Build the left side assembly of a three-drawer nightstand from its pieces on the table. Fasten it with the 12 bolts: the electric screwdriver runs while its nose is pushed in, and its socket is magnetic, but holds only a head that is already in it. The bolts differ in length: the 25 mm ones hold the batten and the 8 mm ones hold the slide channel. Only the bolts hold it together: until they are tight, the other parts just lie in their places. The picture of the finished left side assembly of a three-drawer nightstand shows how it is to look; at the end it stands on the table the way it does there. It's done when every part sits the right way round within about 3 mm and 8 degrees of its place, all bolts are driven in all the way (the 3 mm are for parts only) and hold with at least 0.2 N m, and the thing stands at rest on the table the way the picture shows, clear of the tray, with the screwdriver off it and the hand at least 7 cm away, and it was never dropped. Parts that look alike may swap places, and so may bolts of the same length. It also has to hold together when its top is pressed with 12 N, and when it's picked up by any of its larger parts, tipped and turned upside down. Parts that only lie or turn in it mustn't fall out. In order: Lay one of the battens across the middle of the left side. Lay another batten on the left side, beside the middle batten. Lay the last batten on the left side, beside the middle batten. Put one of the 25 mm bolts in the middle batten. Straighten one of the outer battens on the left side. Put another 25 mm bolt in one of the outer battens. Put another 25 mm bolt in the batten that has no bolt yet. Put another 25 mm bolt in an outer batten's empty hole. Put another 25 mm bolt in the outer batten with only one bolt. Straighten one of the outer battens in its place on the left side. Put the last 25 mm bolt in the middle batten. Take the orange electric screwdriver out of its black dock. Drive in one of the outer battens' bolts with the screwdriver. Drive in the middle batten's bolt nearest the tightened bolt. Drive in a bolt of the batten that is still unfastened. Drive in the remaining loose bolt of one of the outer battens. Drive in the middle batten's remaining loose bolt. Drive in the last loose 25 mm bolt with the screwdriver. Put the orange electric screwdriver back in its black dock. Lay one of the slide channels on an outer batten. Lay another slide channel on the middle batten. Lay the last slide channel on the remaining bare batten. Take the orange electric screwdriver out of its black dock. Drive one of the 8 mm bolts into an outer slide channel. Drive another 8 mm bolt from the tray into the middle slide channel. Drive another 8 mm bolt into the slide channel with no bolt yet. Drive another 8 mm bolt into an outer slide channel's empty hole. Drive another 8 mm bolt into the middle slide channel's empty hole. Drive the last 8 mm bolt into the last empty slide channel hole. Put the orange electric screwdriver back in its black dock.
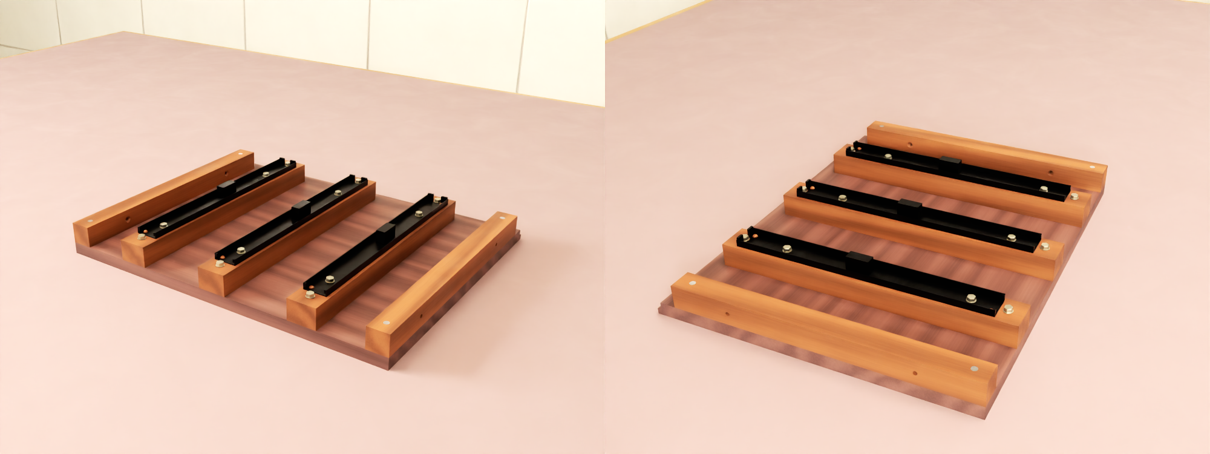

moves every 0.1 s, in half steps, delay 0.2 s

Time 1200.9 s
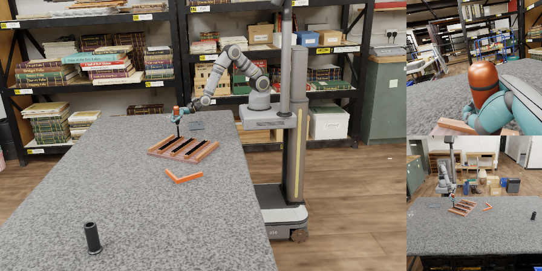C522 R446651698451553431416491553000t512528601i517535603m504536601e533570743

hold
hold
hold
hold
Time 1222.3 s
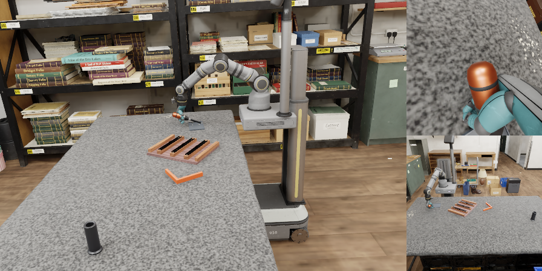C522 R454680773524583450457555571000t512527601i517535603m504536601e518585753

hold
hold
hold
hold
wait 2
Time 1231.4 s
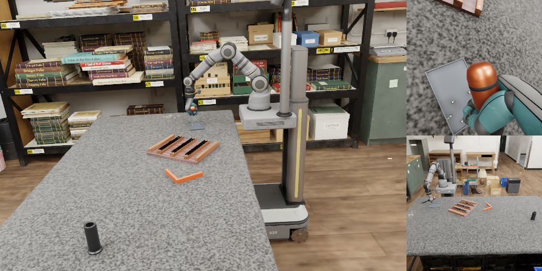C522 R475668777551583522427555460000t512527601i517534602m504536601e531570763

R528498497500448500500
R528496499500448500500
R528496497500448500500
R530498499500448498500
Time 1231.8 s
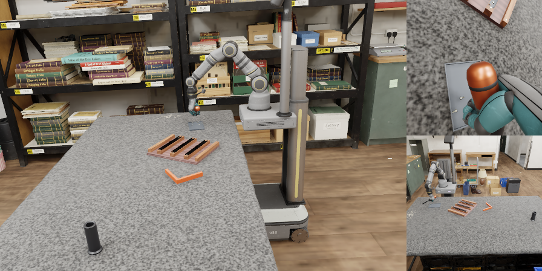C522 R479669777543583536441556441000t512527601i517534602m504536601e534568764

R530498497500448500500
R530500499500448500500
R530498497500448500500
R530498497500448500500
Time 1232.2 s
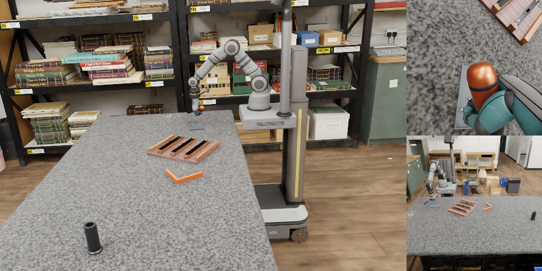C522 R484668776531583546460556427000t512527601i517534602m504536601e536566765

R528498499500448500500
R528498499500448500500
R530498499500448500500
R530498499500448500500
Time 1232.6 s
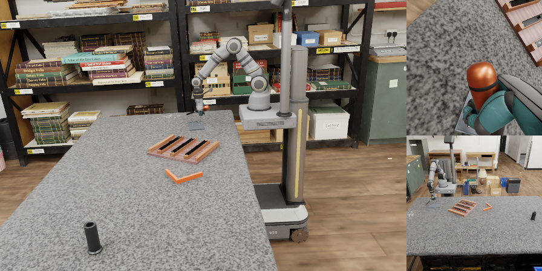C522 R488669776517583553482556419000t512527601i517534602m504536601e540563765

R532498500500448500500
R530498501500448500500
R530498501500448500500
R530500501500450500500
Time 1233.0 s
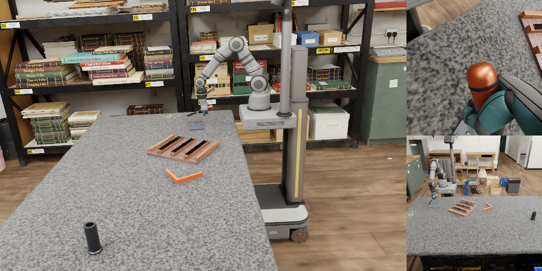C522 R492669776501583556506556417000t512527601i517534602m504536601e543561765

R530506501500452498500
R526514501500456498500
R520526502500464498500
R514530502498476500500
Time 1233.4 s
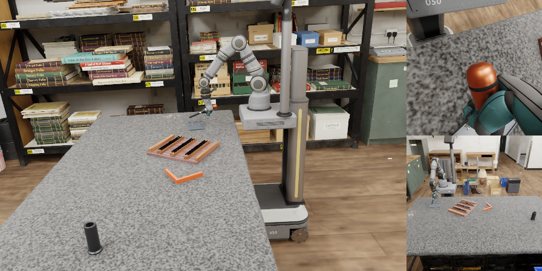C522 R497669776485583554528556422000t512527601i517534602m504536601e547559765

R508532501498486500500
R504524500
R502514500
hold
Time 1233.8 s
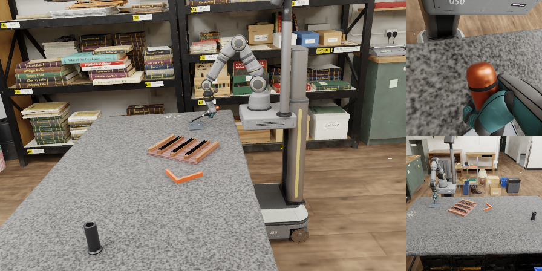C522 R499673776477583551541556427000t512527601i517534602m504536601e546560766

hold
R500500500500500500500
hold
R500498500
hold
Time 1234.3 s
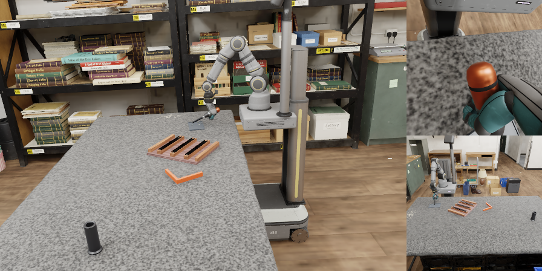C522 R500675776476583550541555428000t512527601i517534602m504536601e545561766

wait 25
R500500502
R503502506
R505508511
R510512519
R513516523
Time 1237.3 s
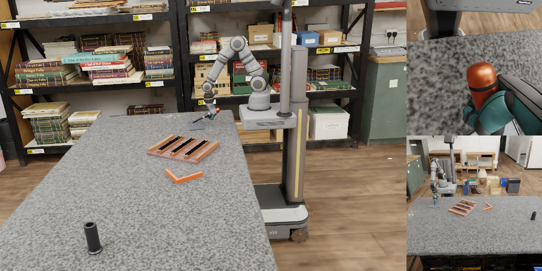C522 R500676776476583550542556428000t512527601i517534602m504536601e545561766

R515518522
R510520517e488506501
R505518511
R503514506
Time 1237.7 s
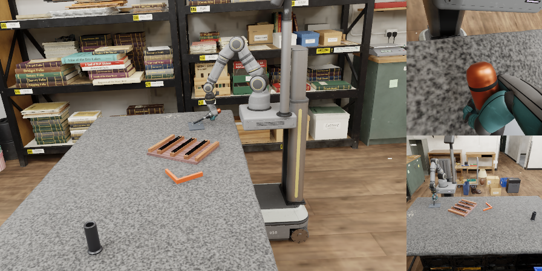C522 R502679779476583550542555428000t512527601i517534602m504536601e544561768

R500508504
hold
hold
Ri498486491
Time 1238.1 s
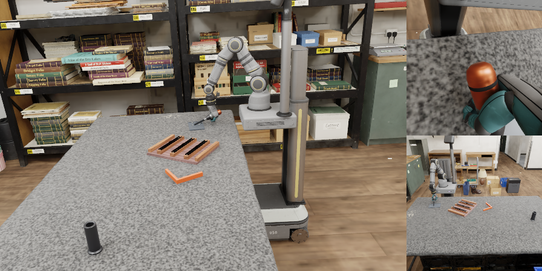C522 R502681781476583550541556428000t512527601i517534602m504536601e542563768

hold
Ri497485491
Ri497485490
Ri498487492
hold
Ri497486492
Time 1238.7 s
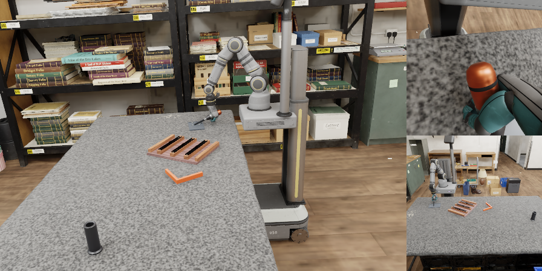C522 R502681781476583550541556428000t512527601i517534602m504536601e542563768

Ri497485490
Ri498486492
hold
hold
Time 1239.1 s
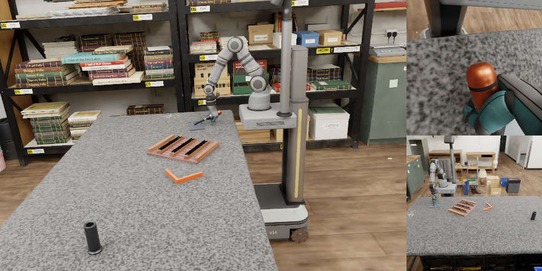C522 R502681781476583550541556428000t512527601i517535603m504536601e542563768

hold
hold
Ri497485491
Rt502509498
hold
hold
Rt502510498
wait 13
R498498500
R496498500
R492498499
R488500499
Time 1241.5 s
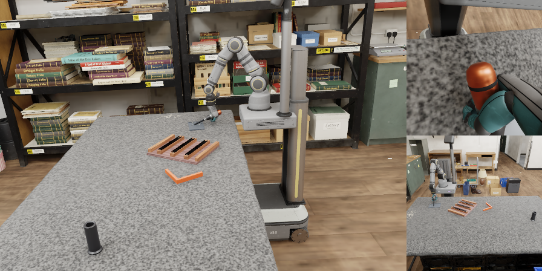C522 R502681781476583550541556428000t512527601i517534602m504536601e542563768

R486500498
R486500498
R486498498
R484498500t503510498
